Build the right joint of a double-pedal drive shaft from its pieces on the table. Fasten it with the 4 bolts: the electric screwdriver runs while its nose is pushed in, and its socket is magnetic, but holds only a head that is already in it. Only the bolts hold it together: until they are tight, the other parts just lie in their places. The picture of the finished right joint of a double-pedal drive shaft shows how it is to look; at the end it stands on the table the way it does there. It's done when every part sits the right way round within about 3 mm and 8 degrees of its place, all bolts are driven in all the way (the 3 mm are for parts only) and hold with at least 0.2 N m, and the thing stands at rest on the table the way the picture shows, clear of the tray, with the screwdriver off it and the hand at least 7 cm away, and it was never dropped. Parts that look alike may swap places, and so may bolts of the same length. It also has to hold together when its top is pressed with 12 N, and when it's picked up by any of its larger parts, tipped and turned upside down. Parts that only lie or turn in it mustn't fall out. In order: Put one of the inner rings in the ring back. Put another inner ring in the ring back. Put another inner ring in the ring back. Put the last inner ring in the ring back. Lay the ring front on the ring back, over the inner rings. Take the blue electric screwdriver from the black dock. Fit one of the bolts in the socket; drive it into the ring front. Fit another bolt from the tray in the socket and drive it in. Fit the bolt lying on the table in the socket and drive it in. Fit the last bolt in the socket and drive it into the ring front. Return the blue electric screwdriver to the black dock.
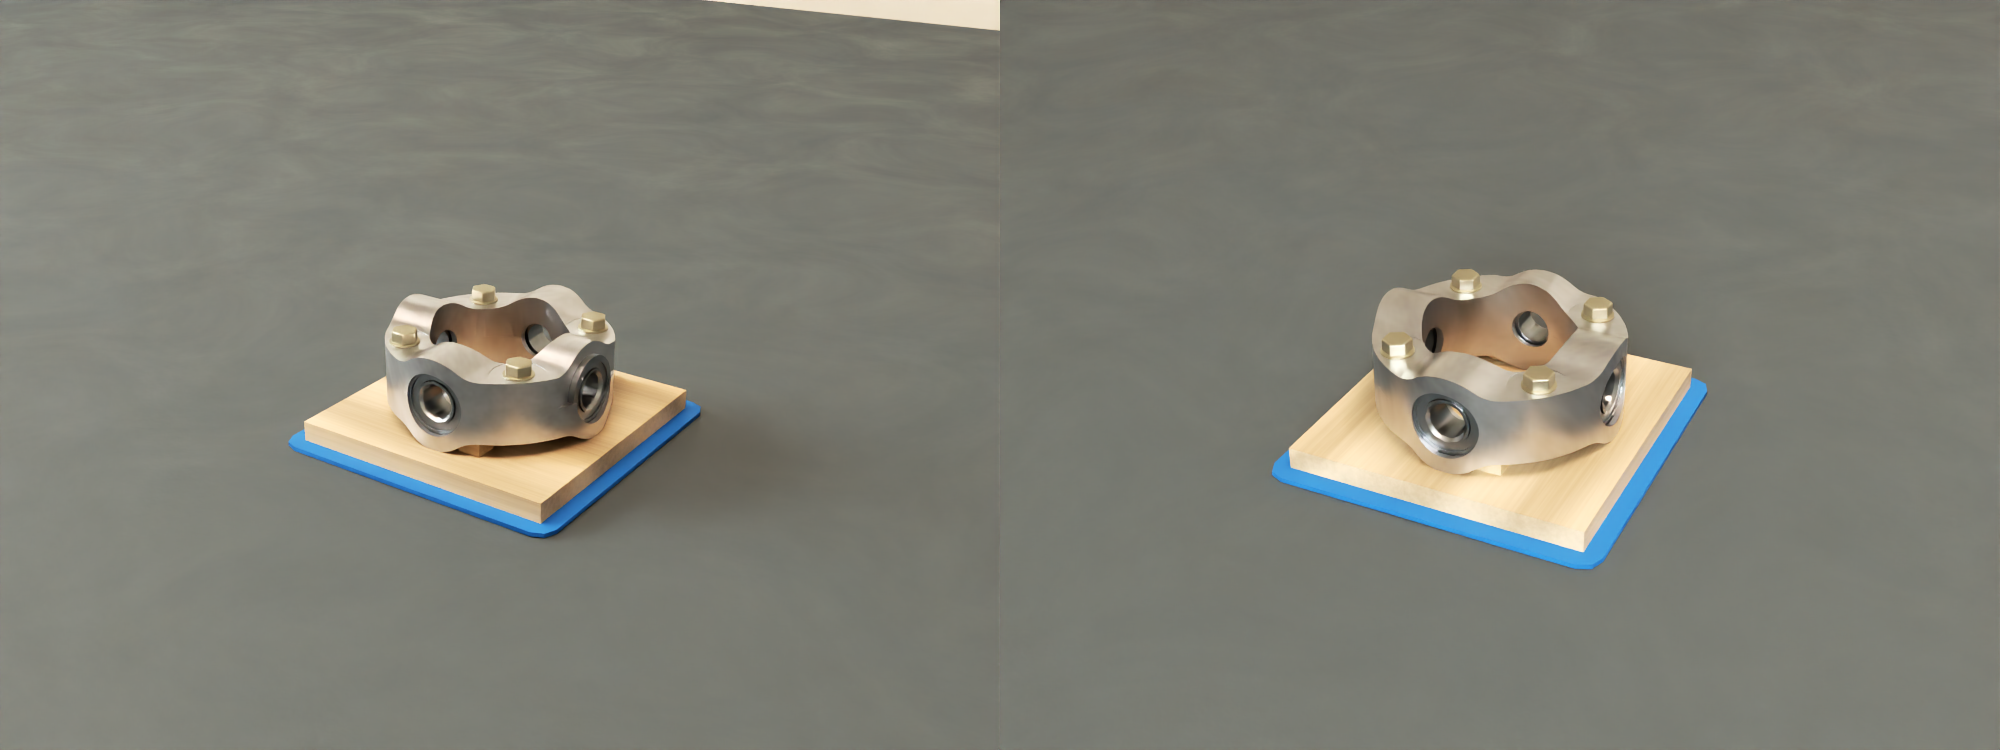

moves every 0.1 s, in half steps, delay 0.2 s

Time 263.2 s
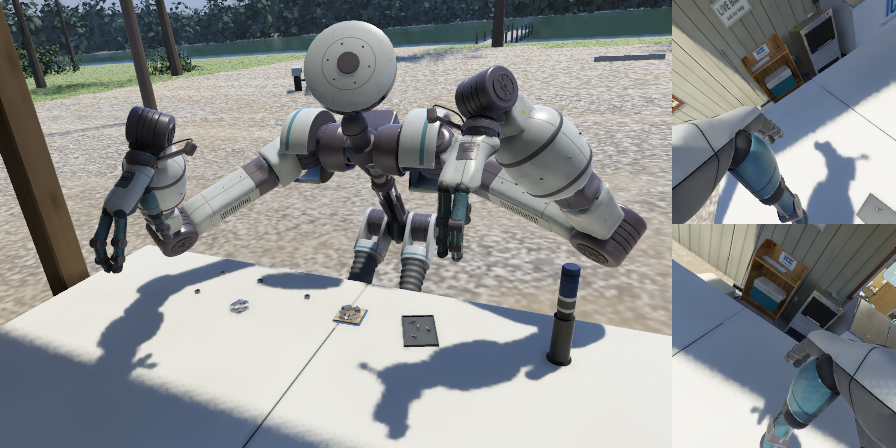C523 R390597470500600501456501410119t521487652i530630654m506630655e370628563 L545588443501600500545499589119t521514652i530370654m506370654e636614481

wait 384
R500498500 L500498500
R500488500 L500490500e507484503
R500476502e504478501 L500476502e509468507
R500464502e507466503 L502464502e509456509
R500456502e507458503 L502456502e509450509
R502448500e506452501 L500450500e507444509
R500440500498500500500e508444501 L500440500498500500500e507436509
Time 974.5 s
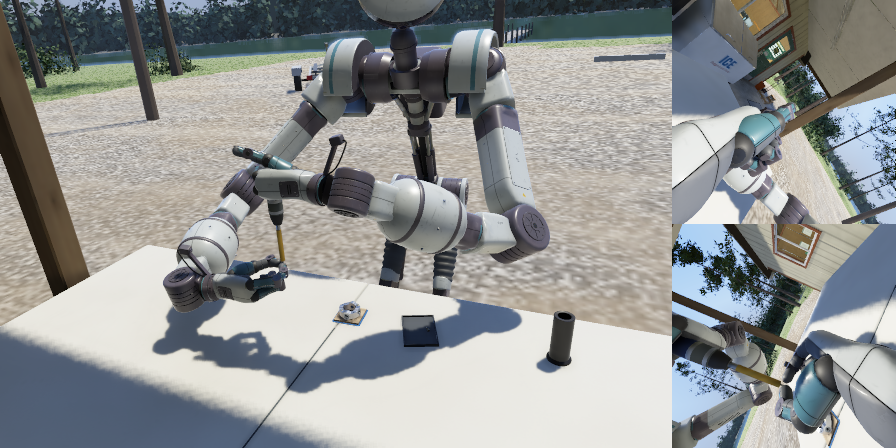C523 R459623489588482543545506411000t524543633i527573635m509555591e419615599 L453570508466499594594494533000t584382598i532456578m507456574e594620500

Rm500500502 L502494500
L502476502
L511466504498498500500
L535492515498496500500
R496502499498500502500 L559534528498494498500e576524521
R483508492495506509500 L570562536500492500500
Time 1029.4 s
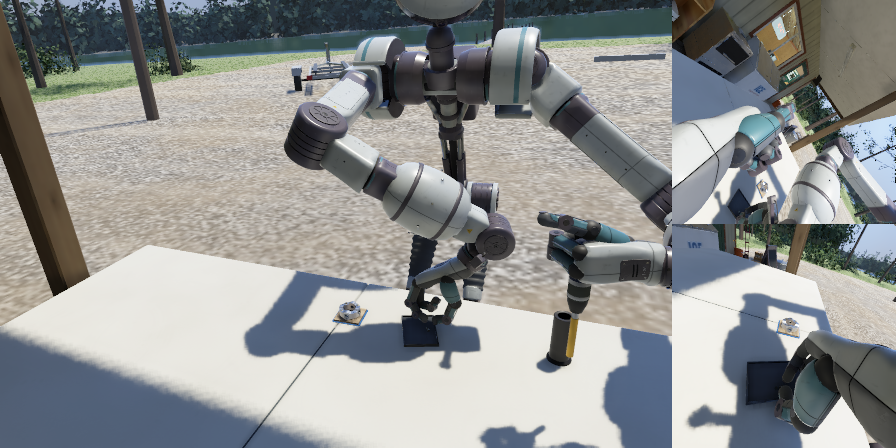C523 R540663479488596477417503556000t524544633i527573635m509555593e482554506 L577585429453499588588493547000t584382598i532456578m507457573e681607490

R500512498
R500512500
R500510502
R502506500
R500504500
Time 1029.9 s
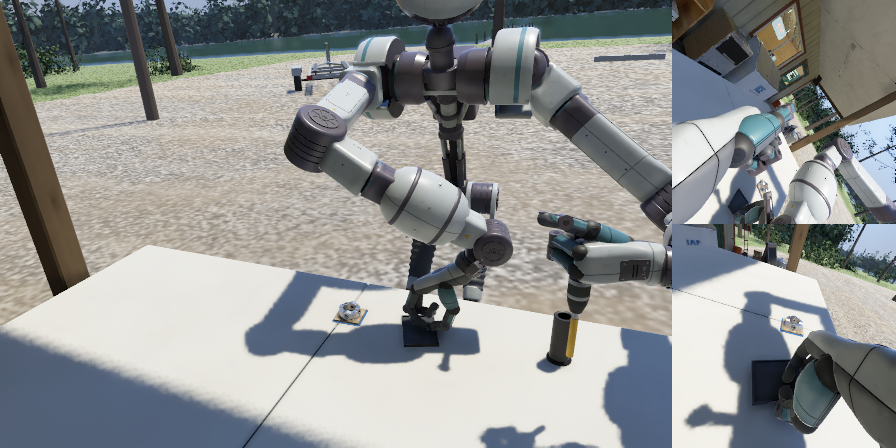C523 R539666478488596477417503556000t524544633i527573635m509555593e482556506 L577585429453499588588493547000t584382598i532456578m507457573e681607490

R494504499500502500500
R490502500
R488502502
R488500502
R488498504
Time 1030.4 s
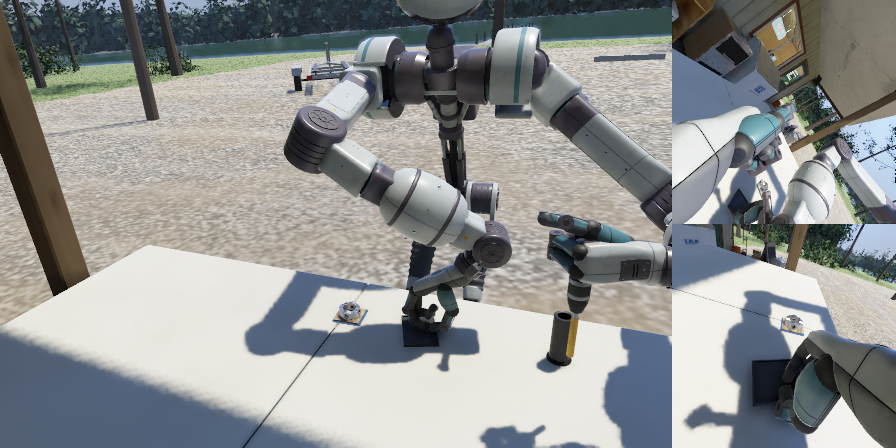C523 R538667477488596477418503557000t524544633i527573635m509555593e481556507 L577585429453499588588493547000t584382598i532456578m507457573e681607491

R490500503
R491500505
R493500505
R493500507
R499500508
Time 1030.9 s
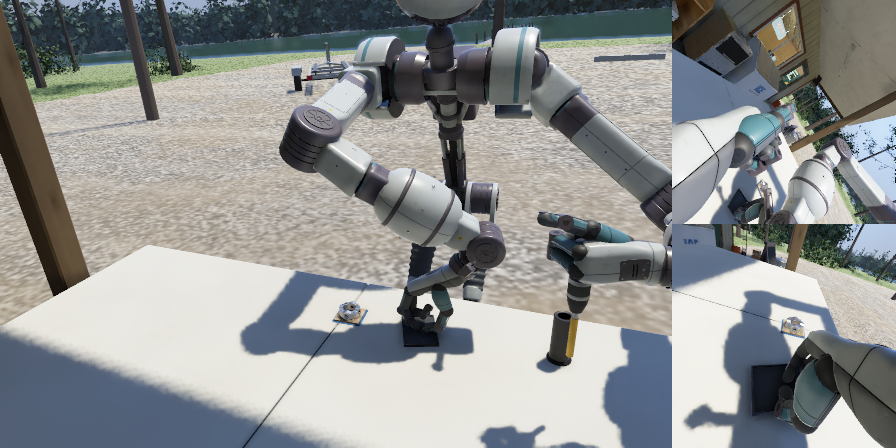C523 R535667478488596477418503557000t524544633i527573635m509555593e479556507 L577585429453499588588493547000t584382598i532456578m507457573e681607491

R507502509498500498500
R509502507
hold
hold
hold
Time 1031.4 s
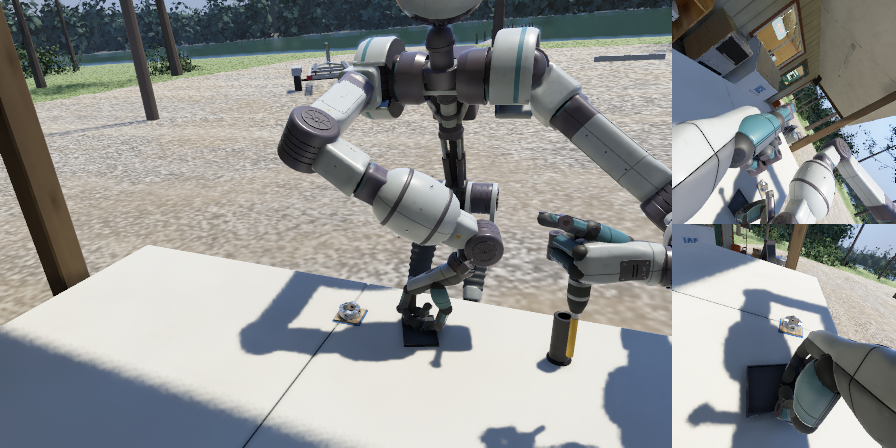C523 R536667480488596476418504557000t524544633i527573635m509555593e479556508 L577585429453499588588493547000t584382598i532456578m507457573e681607491

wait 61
R504500501500502500500
R506500501
R506506499
R502508500
hold
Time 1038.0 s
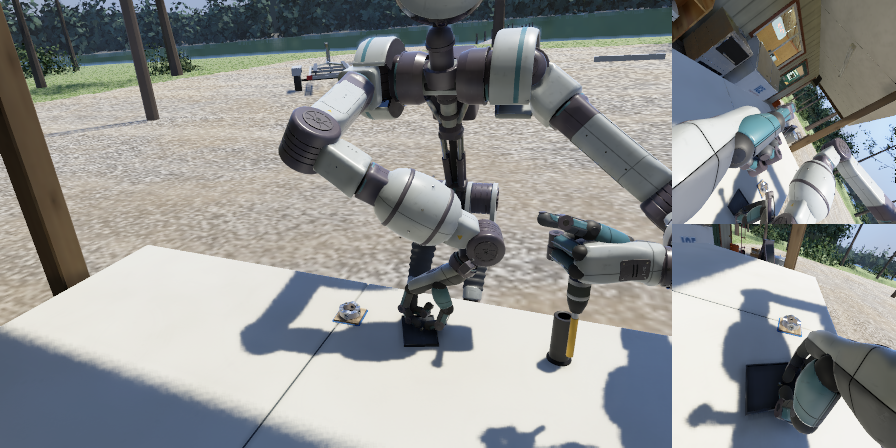C523 R537667480488596476418504558000t524544633i527573635m509555593e479557507 L577585429453499588588493547000t584382598i532456578m507457573e681607490

R500508502
Rt500502500i500498500m500500498
Rt500504499i500497499m500499496
R500506500i500497499
Rt500503499i500497499m500500496
Ri500498500m500500496
Rm500500496
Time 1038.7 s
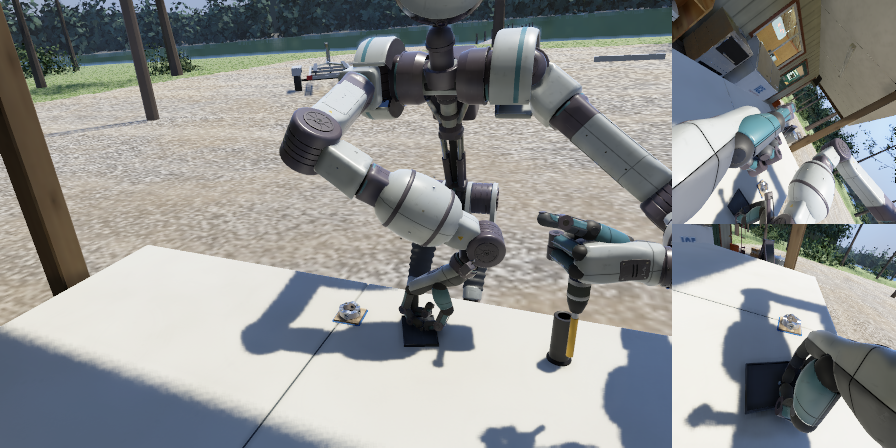C523 R537668480488596476418504558000t525547631i528569633m509554589e479557507 L577585429453499588588493547000t584382598i532456578m507457573e681607491

Rt500501500i500499500m500500496
Rt500502500m500500496
Ri500499500m500500496
R500500500m500500496
R500496500m500501497
